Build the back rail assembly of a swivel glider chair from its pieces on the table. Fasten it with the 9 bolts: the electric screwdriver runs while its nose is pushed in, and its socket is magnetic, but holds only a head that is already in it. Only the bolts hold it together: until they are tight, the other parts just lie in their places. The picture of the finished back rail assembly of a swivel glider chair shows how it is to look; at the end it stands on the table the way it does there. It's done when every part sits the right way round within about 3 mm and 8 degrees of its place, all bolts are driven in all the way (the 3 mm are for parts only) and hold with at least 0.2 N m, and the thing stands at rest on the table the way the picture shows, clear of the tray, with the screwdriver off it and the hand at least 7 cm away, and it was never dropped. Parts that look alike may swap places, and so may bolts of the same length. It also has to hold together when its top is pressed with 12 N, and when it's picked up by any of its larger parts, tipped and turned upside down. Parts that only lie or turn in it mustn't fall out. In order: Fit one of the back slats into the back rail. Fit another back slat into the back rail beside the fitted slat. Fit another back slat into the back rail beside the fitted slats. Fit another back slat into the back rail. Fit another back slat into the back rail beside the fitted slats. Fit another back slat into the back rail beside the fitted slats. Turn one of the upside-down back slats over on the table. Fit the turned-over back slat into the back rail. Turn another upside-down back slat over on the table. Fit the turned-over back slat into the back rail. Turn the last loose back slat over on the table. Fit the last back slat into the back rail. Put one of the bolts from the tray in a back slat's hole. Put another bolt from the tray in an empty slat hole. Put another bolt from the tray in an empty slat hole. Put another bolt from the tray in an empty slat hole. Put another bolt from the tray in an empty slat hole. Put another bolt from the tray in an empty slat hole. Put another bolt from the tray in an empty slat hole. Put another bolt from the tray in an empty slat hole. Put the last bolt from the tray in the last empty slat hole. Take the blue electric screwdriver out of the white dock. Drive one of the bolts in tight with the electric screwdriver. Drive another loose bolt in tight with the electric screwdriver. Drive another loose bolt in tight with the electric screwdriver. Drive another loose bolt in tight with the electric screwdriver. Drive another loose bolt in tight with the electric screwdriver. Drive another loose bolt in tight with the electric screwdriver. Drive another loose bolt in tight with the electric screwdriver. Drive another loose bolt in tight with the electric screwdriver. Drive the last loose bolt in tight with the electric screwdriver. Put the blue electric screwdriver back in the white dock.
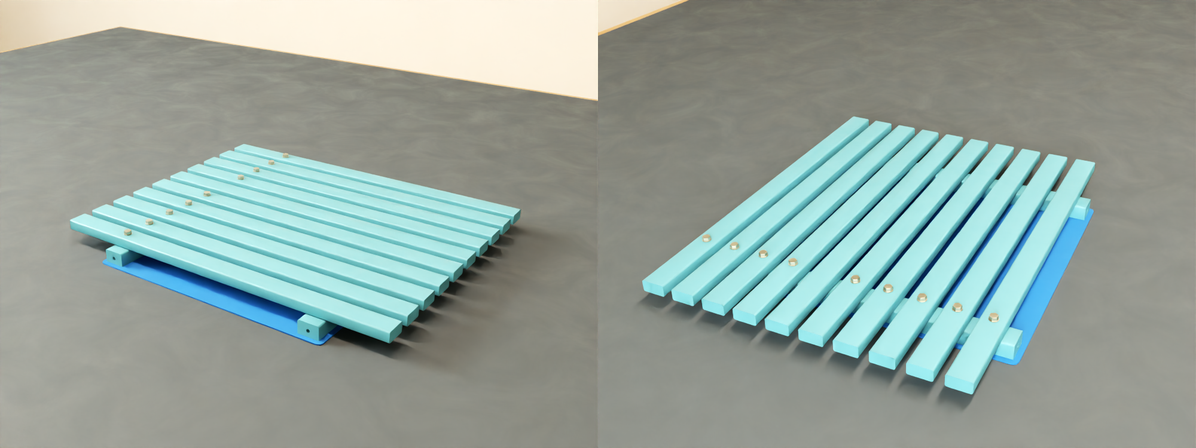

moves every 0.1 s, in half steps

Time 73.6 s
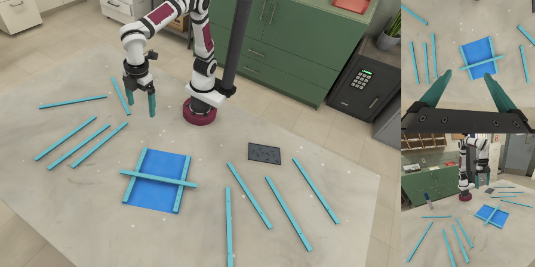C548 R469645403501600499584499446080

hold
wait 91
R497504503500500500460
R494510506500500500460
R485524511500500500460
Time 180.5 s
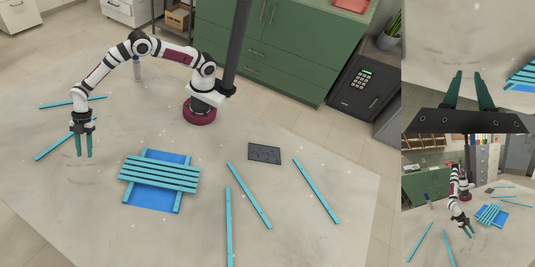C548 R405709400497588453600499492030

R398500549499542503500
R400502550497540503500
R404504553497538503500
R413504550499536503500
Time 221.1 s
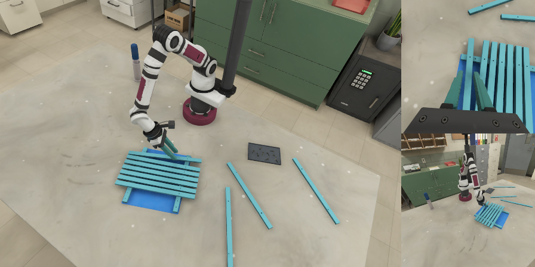C548 R496713407553585495491499400026

R502494527500508500500
R504498532500508500500
R504502534500508500500
R506510525502506499500
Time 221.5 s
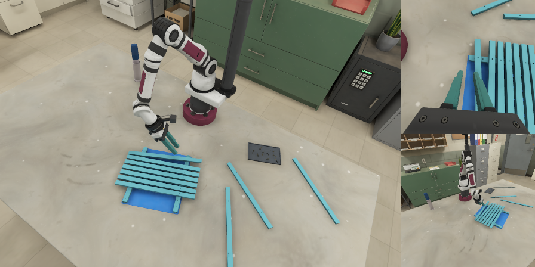C548 R497713414552585491485499401026

R505516515502504499500
R502520506
R499520503
R498514494
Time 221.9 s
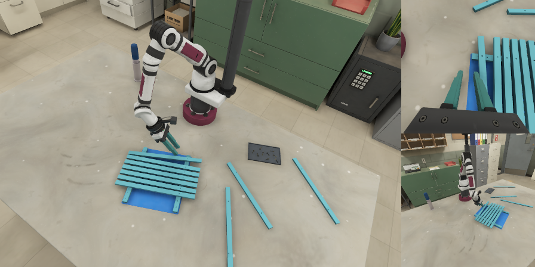C548 R497717416553584491484500401026

R498508488
R498504488
R498502488
R498500488
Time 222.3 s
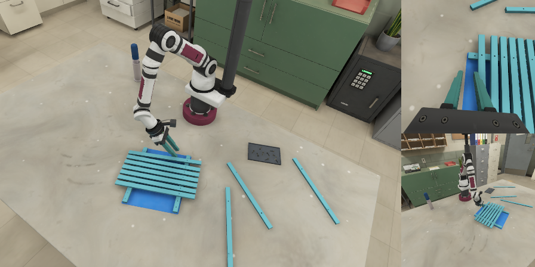C548 R497718413553585491484500401026

R499498490
R498498494
hold
hold
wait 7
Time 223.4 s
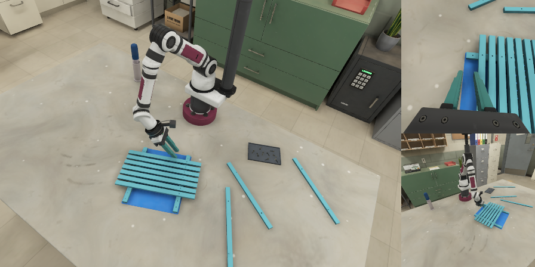C548 R496718412553585491484500401026

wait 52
R501498502
R502492506
R502472506
R501456502500498500505
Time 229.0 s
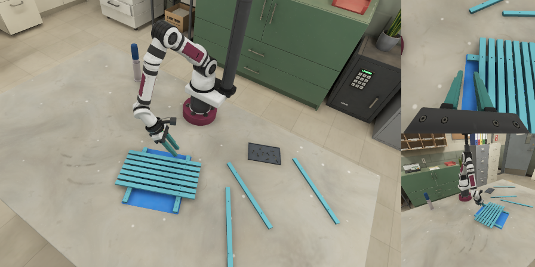C548 R497713413552585491484499401026

R506458498501490502500
R515470493501480504500
R527484487500464508500
R539498484500450513500
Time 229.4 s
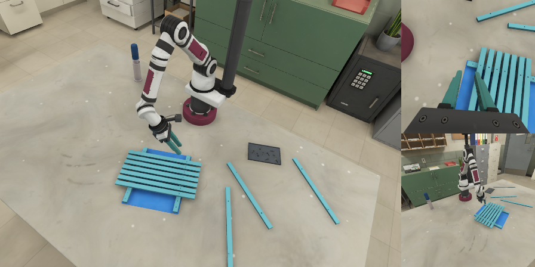C548 R501708411548587502504499400031

R548504481497440516500
R557504480495432516500
R561504481492428515503
R561504481490428514500
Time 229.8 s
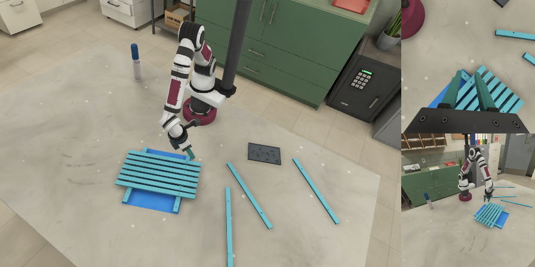C548 R514709407531593519553499415034

R562504483489428512497
R560504485487428512500
R563504488484428509500
R565504492483428505500
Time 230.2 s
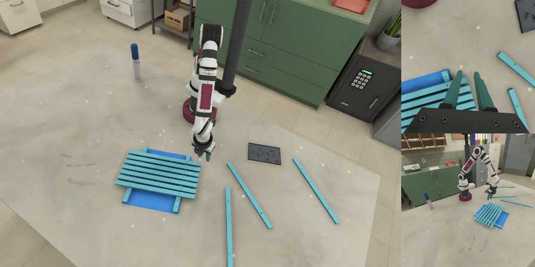C548 R529710404511597521589500455029

R566504498482430503500
R570504501482430503500
R571504505481428500500
R569502507482428497500
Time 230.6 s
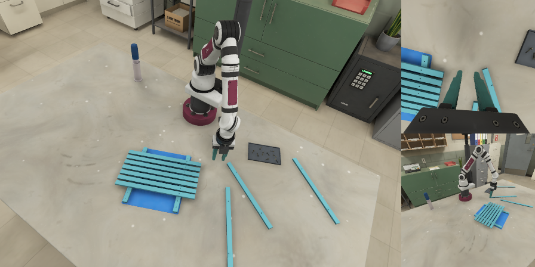C548 R544711405500600510600500507029

R562502510484438497500
R553502508487448493500
R537502505492462494500
R522502504494476495500
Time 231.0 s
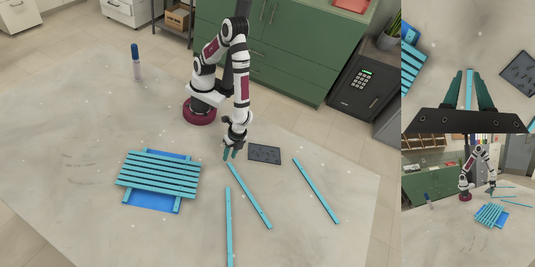C548 R554711407500600501591500541029

hold
R503500501
hold
hold
hold
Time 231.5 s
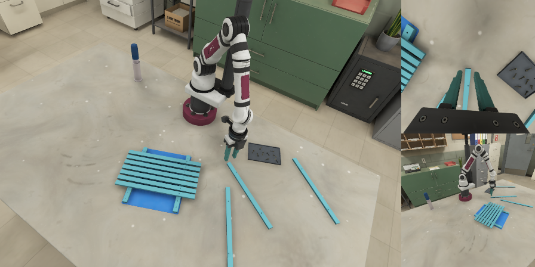C548 R554711408501600500590499543029

hold
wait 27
R500500500500498500496
R502508499
R502518499
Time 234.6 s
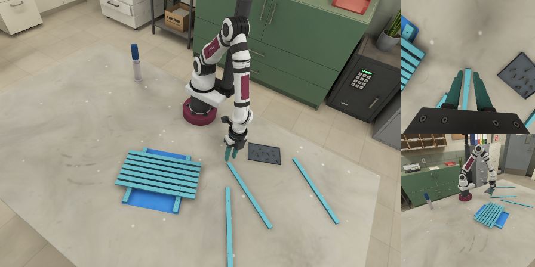C548 R555712408501600501590499544025

R502528499
R500534500
R500532500
R500526500
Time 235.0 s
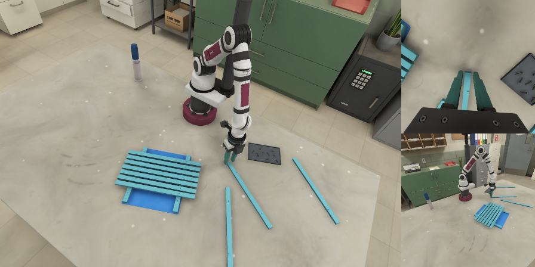C548 R555718408501600501590499544025

R500518500
R500512500
R500508500
hold
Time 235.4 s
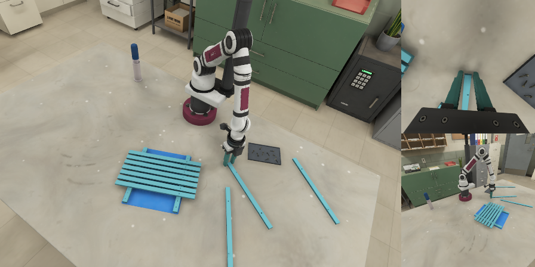C548 R555721408501600501590499544025

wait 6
R500500500
R502500499500500500497
R502498499500500500509
hold
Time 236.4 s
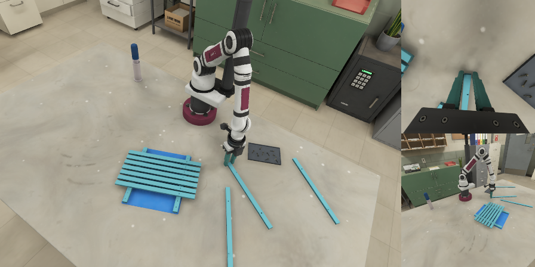C548 R555721408501600500590499544022

R499500498500500500497
hold
hold
R500500500500500500497
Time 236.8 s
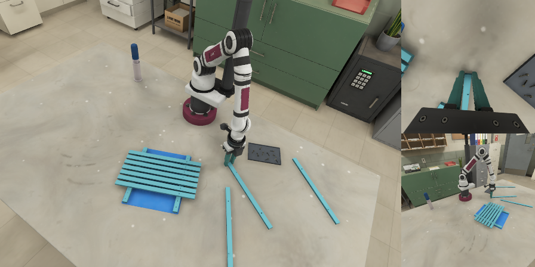C548 R555721407501600501590499544017

hold
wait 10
R500494500
R498484501
R498470501
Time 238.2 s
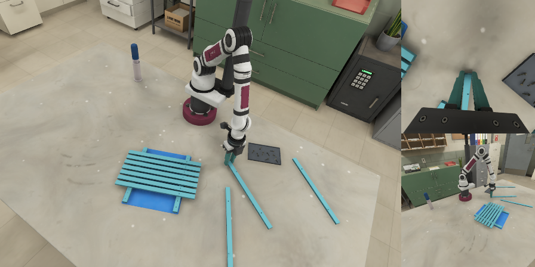C548 R555719407501600501590499544018

R498456501500500500496
R500446500500500500509
R501436502
R501424502
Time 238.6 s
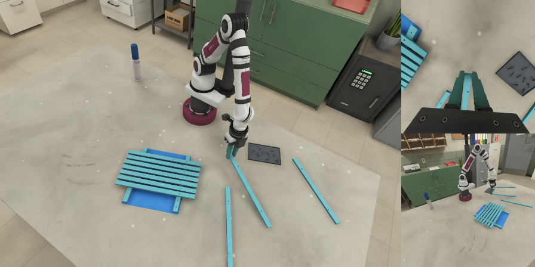C548 R555706408501600500590499544018

R500408500
R500398500
R500394500
R500394500
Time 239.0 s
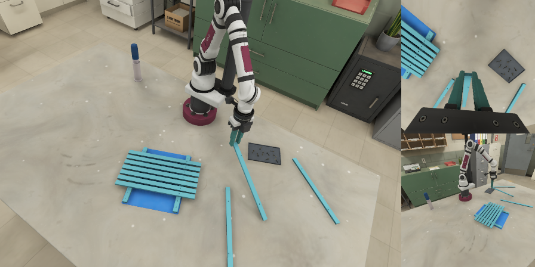C548 R555684408501600500590499544018

R502396499
R502396499
R500398500
R499396498
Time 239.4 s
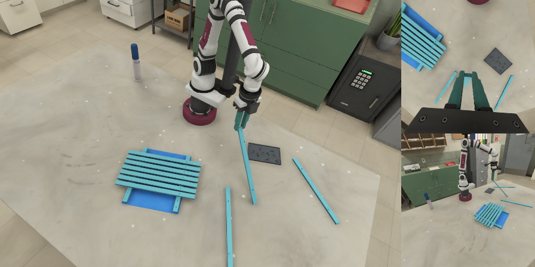C548 R555661408501600500590499544018

R499396498
R498402501503502501500
R489414504504510501500
R474432510507522502500
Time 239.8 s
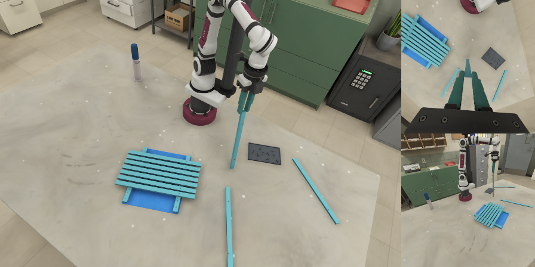C548 R553641408501600502592498539018

R459456517512536505500
R448474521514548504500
R442488522518556503500
R443496524520560502500
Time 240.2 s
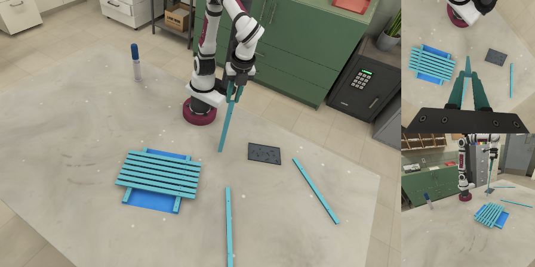C548 R542635412502599512600497504018

R447500525520562502500
R451502524519564500500
R455502523518564498500
R459500523515562495500
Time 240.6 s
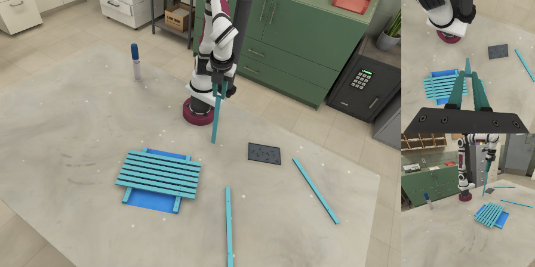C548 R531635417513597522591498458018

R461498523515562493500
R459498523515562493500
R459498530516562491500
R454498535513562488500
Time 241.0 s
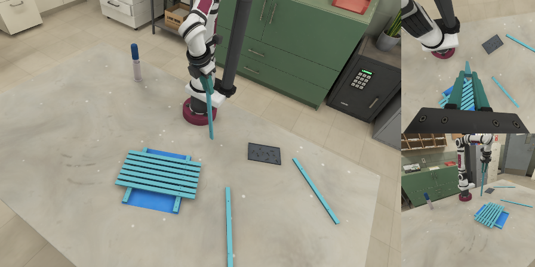C548 R522635422531593521562497421018

R448498542512562486500
R444498547512562484500
R440494555511560482500
R440494557509554482500
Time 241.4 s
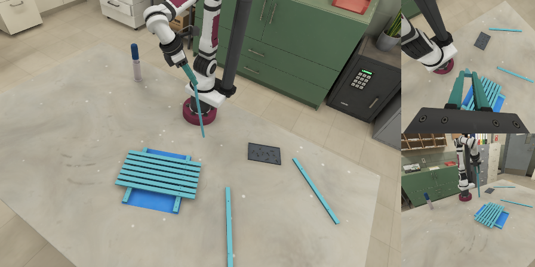C548 R509634433551586507520497402018

R449500552507546483500
R461514542505536488500
R474532529504524492500
R481546519503512495500
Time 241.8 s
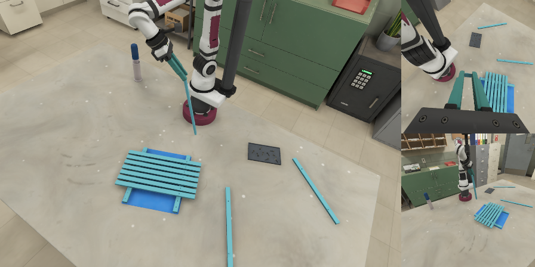C548 R501638440559580496496498400018

R478552509502504499500
R463546503
R442536502
R425530503
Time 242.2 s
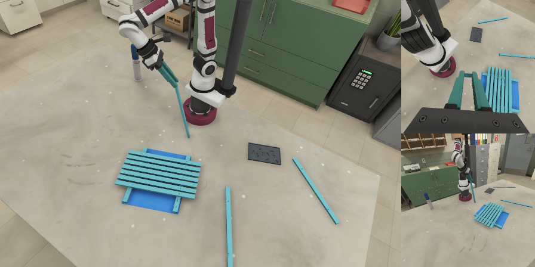C548 R491647441560580496495499400018

R415536504
R413542502
R413546504
R416550506
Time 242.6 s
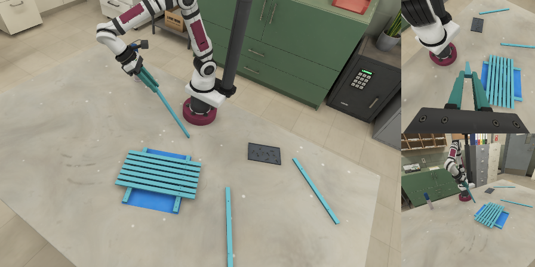C548 R473656442560580496495499400018

R420558504
R422562504500500506500
R422566504500500508500
R425572503499500511500
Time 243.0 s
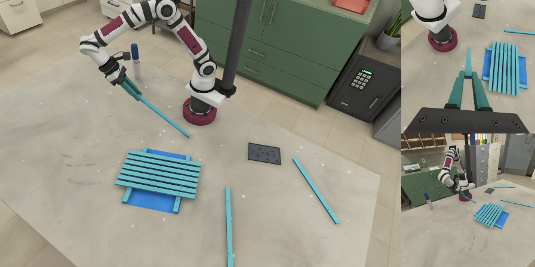C548 R456669443558581496495499400018

R432578503500502513500
R438582503500502513500
R442582502500500513500
R446584502500500513500
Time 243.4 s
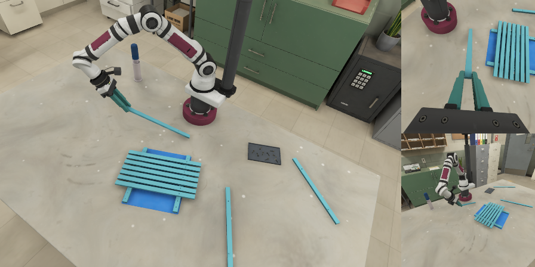C548 R443687443553585496495499400018

R454588502500500513500
R463592503500500513500
R471596503500500513500
R477594501501500510500
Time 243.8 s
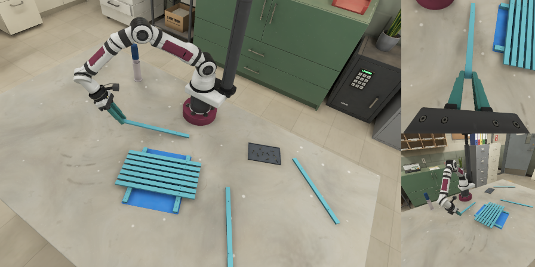C548 R436707444547588497495499400018

R482584502501500510500
R487566500499500511500
R494544500
R496524501
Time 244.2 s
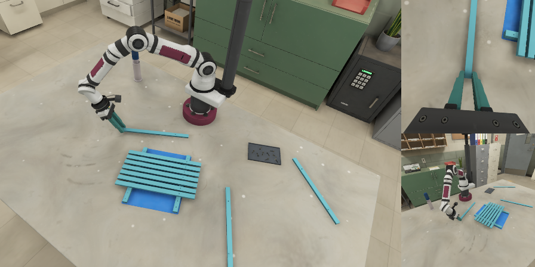C548 R434720444543590497495499400018

hold
R498502501501500502500
hold
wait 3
R500500500500500500515
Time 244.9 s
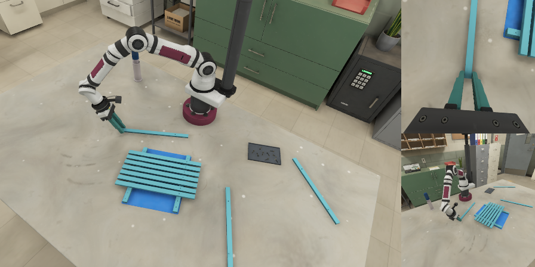C548 R434720444542591497495499400018

R500500500500500500513
hold
hold
hold
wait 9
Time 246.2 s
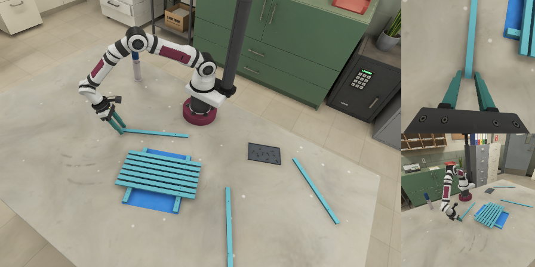C548 R434720444542591497495499400031

R500496500
R499484498
R501474497
R511474496501500502500
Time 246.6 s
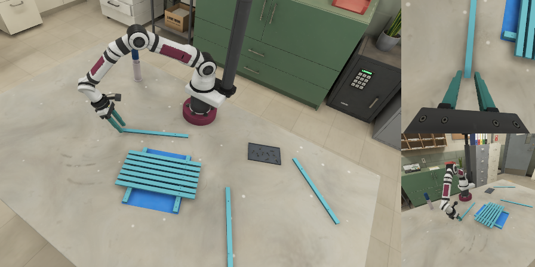C548 R434717444542591497495499400031

R525480494
R543490489500500506500
R560498485500500508500
R576498482501500510500
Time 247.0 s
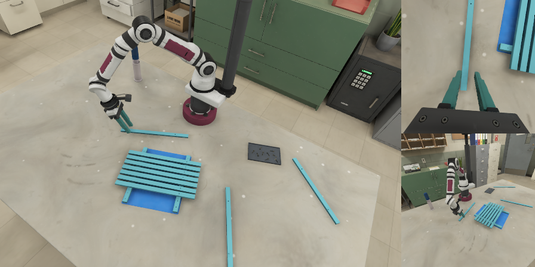C548 R445715441537593497495499400031

R588496481499500511500
R593496488500500513500
R595496495502500512500
R595496502502500512500
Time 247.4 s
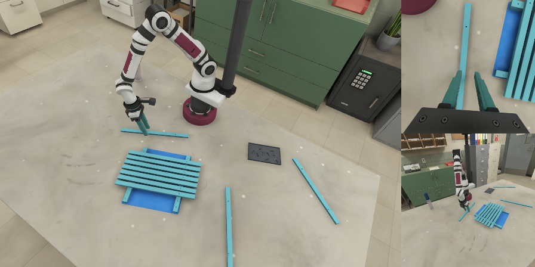C548 R465714439527596498495499400031

R592498507500500513500
R579498511499500511500
R563498514500500506500
R545498511501500504500
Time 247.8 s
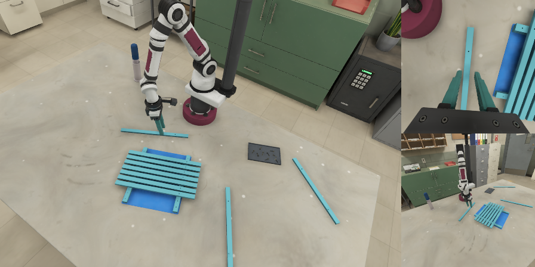C548 R480714441518598498495499400031

R527498506501500502500
hold
R504500501
hold
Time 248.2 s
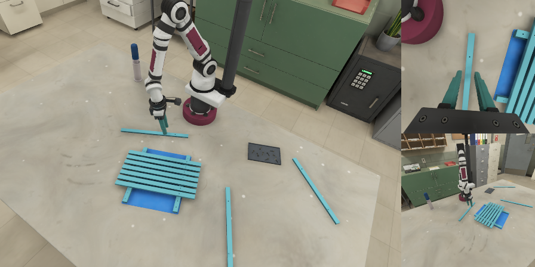C548 R483713442518598498495499400031

R500500500500500500500
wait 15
R497504499500500500497
R494512500
R492520500500500500507
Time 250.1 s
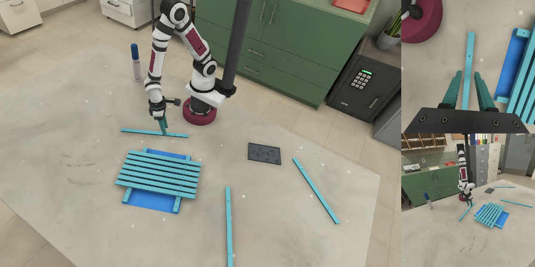C548 R482715442518598498495499400028

R494526500
R496526499
R498522501
R500516500
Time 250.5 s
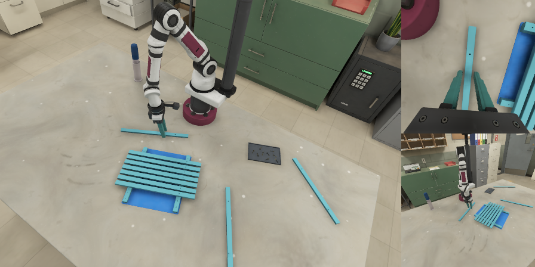C548 R481720442518598498495499400028

R500510500
hold
R500504500500500500473
hold
hold
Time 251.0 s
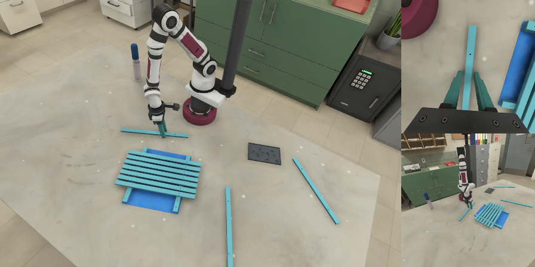C548 R481721442518598498495499400024

hold
hold
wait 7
R500500500
R500490500
